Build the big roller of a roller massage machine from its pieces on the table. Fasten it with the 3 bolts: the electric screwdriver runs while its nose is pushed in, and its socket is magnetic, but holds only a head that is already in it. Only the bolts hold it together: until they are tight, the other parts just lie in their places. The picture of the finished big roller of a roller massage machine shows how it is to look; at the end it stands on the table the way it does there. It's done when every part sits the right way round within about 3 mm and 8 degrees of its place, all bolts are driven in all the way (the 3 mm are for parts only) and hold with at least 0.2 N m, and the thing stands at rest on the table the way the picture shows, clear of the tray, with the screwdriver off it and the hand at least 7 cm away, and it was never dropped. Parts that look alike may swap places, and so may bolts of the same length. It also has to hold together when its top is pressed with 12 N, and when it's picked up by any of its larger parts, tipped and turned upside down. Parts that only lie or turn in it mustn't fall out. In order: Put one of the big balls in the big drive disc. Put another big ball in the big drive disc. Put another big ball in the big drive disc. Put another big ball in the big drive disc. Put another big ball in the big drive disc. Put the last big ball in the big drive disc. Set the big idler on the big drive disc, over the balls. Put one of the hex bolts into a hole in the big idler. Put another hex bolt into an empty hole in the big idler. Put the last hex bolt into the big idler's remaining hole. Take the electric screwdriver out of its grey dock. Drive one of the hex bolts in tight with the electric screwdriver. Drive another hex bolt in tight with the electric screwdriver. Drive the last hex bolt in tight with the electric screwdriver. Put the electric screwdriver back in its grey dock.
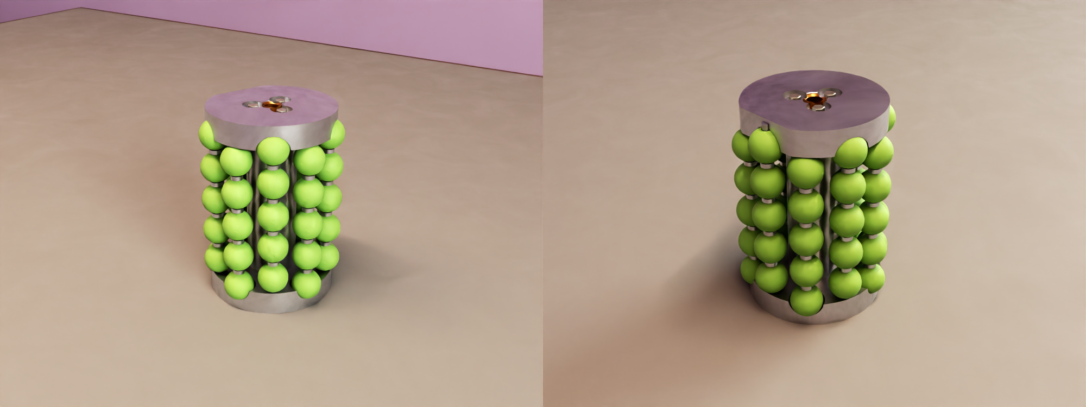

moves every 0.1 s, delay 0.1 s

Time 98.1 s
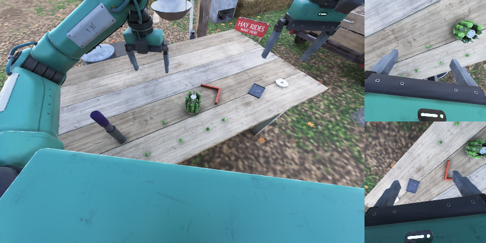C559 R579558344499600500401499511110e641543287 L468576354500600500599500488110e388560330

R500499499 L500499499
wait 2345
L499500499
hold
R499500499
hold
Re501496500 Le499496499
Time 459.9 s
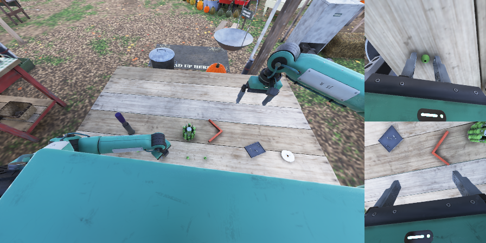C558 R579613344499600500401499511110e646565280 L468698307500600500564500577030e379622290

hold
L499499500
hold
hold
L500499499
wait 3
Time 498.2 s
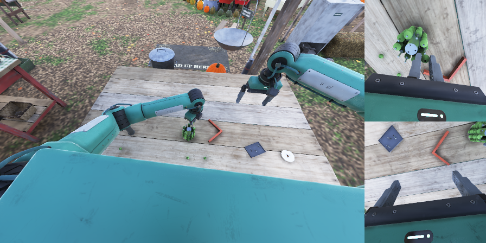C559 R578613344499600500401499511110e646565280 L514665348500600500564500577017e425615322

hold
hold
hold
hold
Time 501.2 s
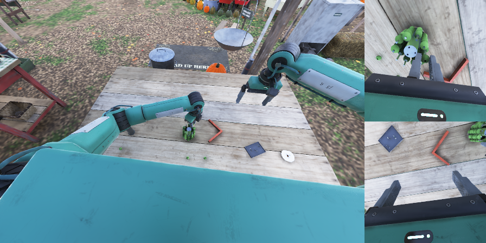C559 R579613344499600500401499511110e646565280 L514669348500600500564500577017e425616321

hold
L499501499
hold
L499501499
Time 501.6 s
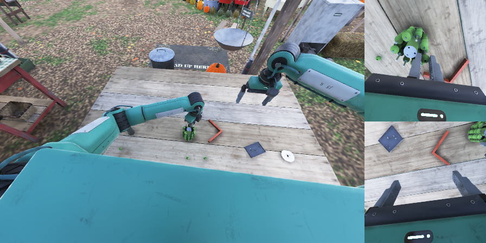C559 R579613344499600500401499511110e646565280 L514669348500600500564500577017e425617321

hold
L499500499
L499500499
L499501499
L499501499
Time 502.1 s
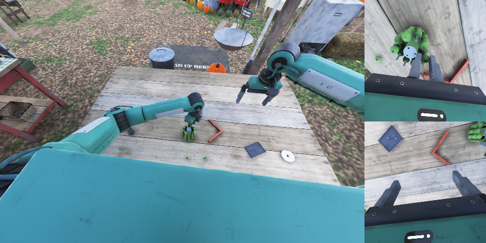C559 R579613344499600500401499511110e646565280 L514670348500600500564500577017e425617321

L499502499
L499503500
L499504500
L499504499
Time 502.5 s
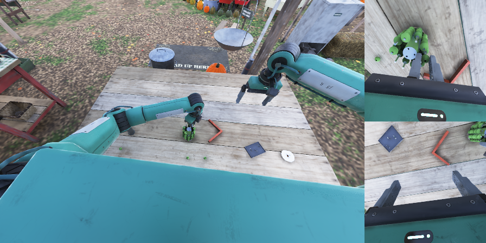C559 R579613344499600500401499511110e646565280 L514671348500600500564500577017e425617321

L499504499
hold
hold
hold
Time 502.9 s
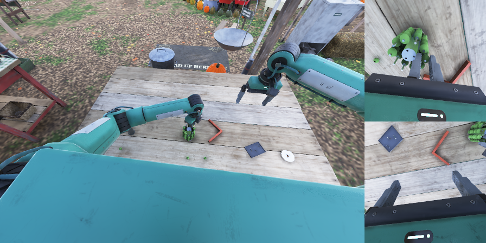C559 R579613344499600500401499511110e646565280 L514673348500600500564500577017e425618320

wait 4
L499499499500500500514
L499499499500500500510
hold
hold
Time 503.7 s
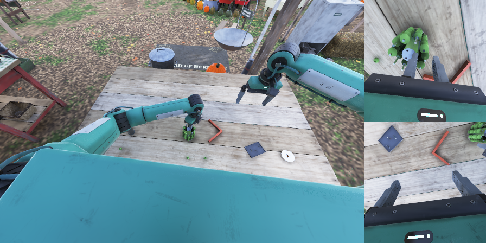C559 R579613344499600500401499511110e646565280 L514673348500600500564500577027e425618320

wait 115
L499497499
L499492500
L496485498e498498501
L491477495500499500500
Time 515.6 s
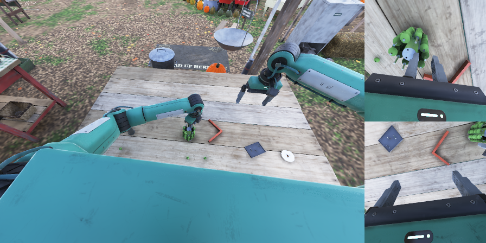C559 R579613344499600500401499511110e646565280 L514671348500600500564500577027e425617321

L479479489500497500504
L465488484500495500500
L454499480500493500500
L450504479500493500500
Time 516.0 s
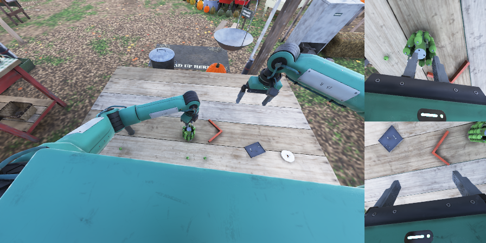C559 R578613344499600500401499511110e646565280 L504664343500600500560500580031e411617318

L449506479499493500500e453504477
L450507479499493500500
L450508480500492500500
L450507480500493501500
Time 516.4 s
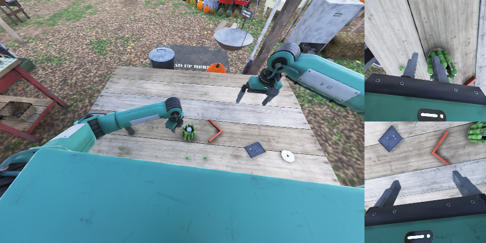C559 R579613344499600500401499511110e646565280 L483667334501600500551500586031e391617307

L450507480500493501500
L451507480500493500500
L451507480500492500504
L450507480500492500500
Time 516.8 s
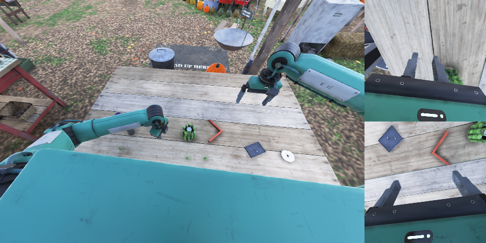C558 R579613344499600500401499511110e646565280 L463670326500600500541500591031e372611295

L451506480499493500500
L452505481499493500500
L451505483500493500500
L449506483500493500500
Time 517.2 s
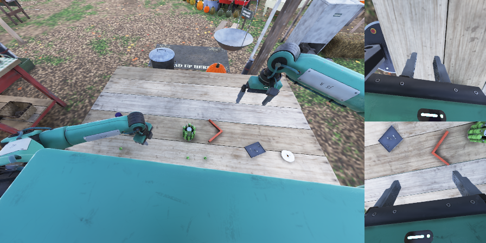C558 R579613344499600500401499511110e646565280 L442673319500600500531500595035e356600281

L448505485500492500500
L448504488500492500500
L447504492500492500500
L447505497500492501500
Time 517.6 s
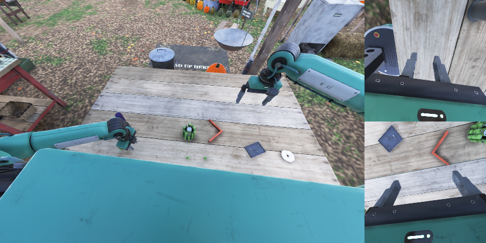C558 R579613344499600500401499511110e646565280 L420675313500600500520500598035e344583269

L448507503500493501504
L452510509500493500500
L461517510500494500500
L476525506500496500497
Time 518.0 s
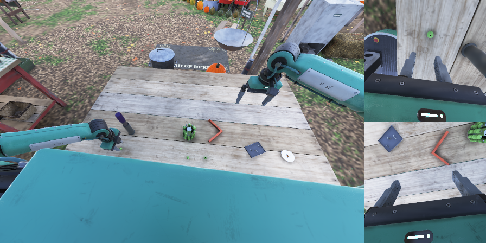C558 R579613345499600500401499511110e646565280 L399679315500600500509500600039e341573264

L490527502
L498520500
L500510499
L501503499
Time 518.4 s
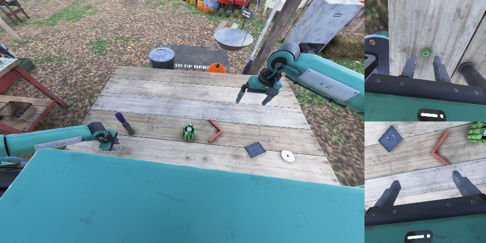C558 R579613345499600500401499511110e647565280 L395689317500600499507501600036e342578264

L500500499
hold
hold
hold
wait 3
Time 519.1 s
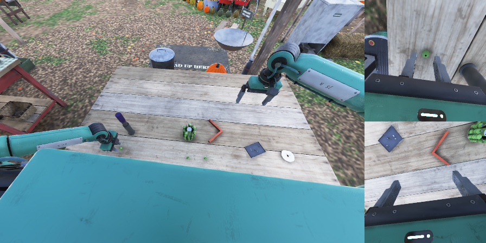C558 R579613345499600500401499511110e646565280 L395690317500600500507500600036e342578265

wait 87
L501502499
L502505499
L502510499
L502514500
L502515500
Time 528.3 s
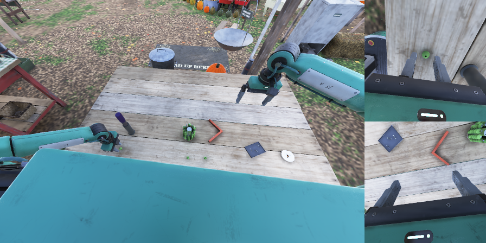C558 R579613345499600500401499511110e646565280 L396693317500600500507500600036e343581265

L501512500
L501508499
hold
hold
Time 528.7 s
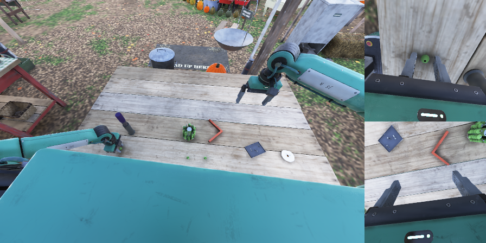C558 R579613345499600500401499511110e646565280 L396698317500600500507500600036e344584266

L500498499500500500464
hold
hold
hold
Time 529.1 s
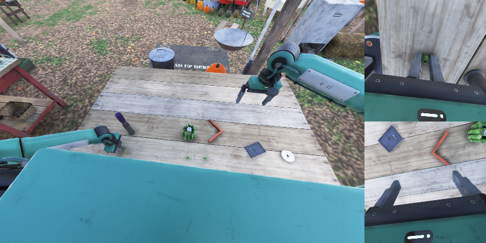C558 R579613345499600500401499511110e646565280 L396697317500600500507500600017e344584266

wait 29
L501497499
L501492499
L501482499
L501471498
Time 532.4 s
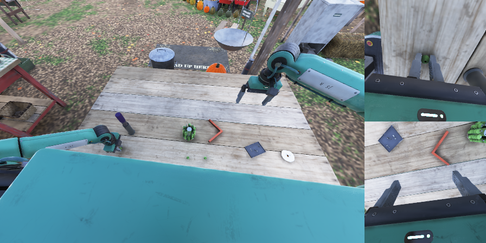C558 R579613344499600500401499511110e646565280 L396694317500600500507500600017e343582265

L508463494
L519461489
L533468485501500500500
L544479483
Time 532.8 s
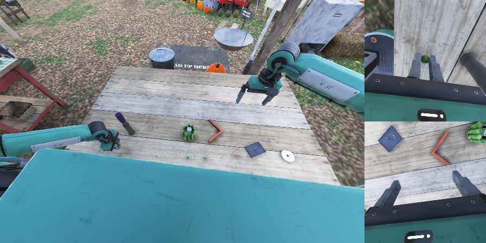C558 R579613345499600500401499511110e646565280 L403679313500600500507500600017e341575264

L551488487
L554490495
L555489502501500500500e520540524
L555489506
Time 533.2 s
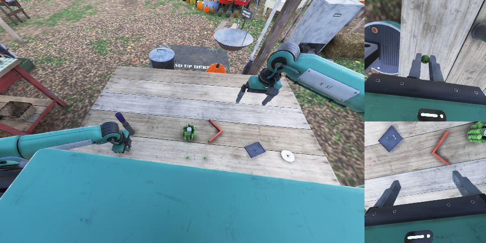C558 R579613345499600500401499511110e646565280 L425675311500600501507499600017e347589271

L555490509
L553490511501500499500
L552489513
L553489514
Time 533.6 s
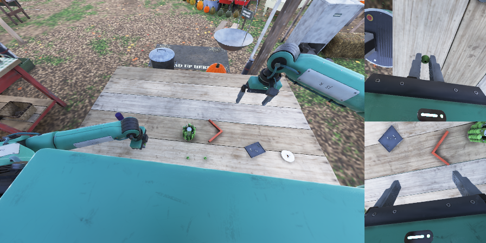C558 R579613344499600500401499511110e646565280 L448671316501600502507498600017e360606283

L553489515501500500500
L553490515
L552490514501500500500
L552490513501500500500
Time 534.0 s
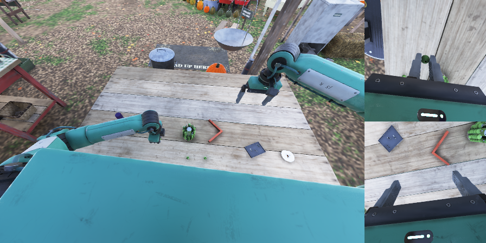C558 R579613344499600500401499511110e646565280 L470666322501600503507497600017e380618296

L552490513
L553489514501500499500
L553489514e550498534
L553490513502500499500
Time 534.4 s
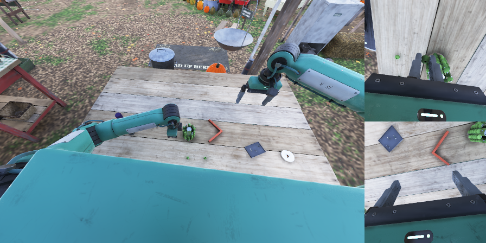C558 R579613344499600500401499511110e646565280 L492662328501600504507496600017e402622309

L546496512
L535507508
L521514505
L509515502
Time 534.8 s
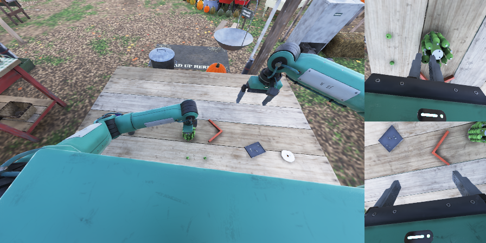C559 R578613344499600500401499511110e646565280 L508664332501600505507495600017e416622315

L501510500
hold
hold
hold
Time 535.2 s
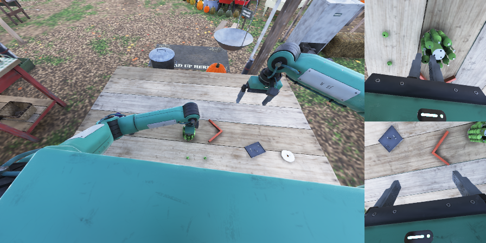C559 R579612344499600500401499511110e646565280 L509667333501600505507495600017e417623314

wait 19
L499500499
L498501499
L497502499
L498502499
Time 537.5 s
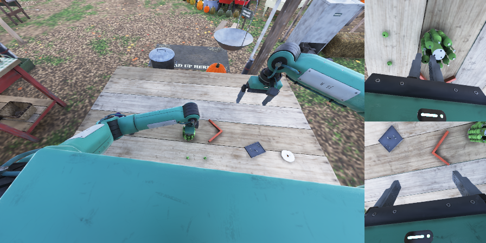C559 R579612344499600500401499511110e646565280 L508667333501600505507495600017e416623314

L499502499
L499502499
hold
L498501500
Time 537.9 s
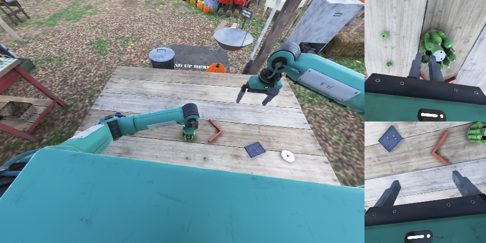C559 R579612344499600500401499511110e646565280 L508668333501600505507495600017e416623314

L499501500
L499501499
L499501499
hold
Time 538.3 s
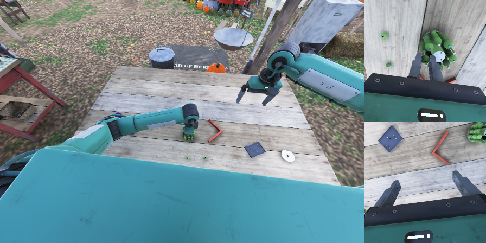C558 R579612344499600500401499511110e646565280 L508669333501600505507495600017e416623313

L499500499
L499500499
L499501499
hold
